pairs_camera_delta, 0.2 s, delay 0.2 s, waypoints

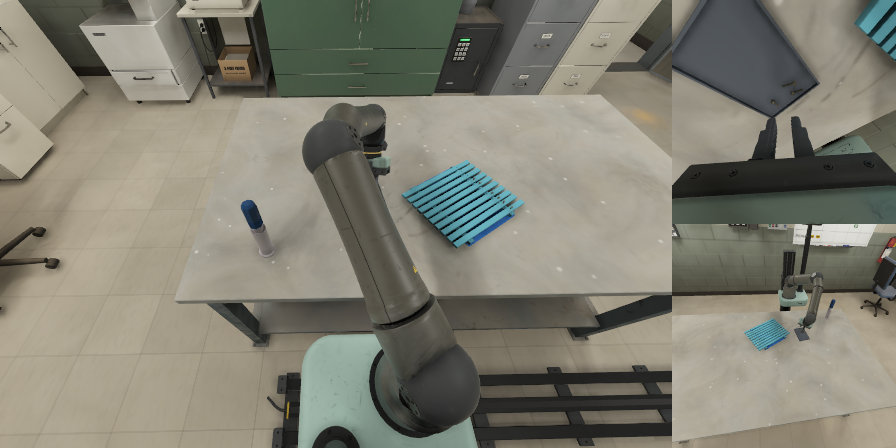R 102 -87 815, 1 92 39, 89 17 -42, 18. Base. Camera 673, 0 -57 -82

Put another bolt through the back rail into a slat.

position x=-3 y=+4 z=+8 rotation rx=-14.3 ry=-21.5 rz=-6.1 | base forward=+0 left=+0 turn_left=+0.0
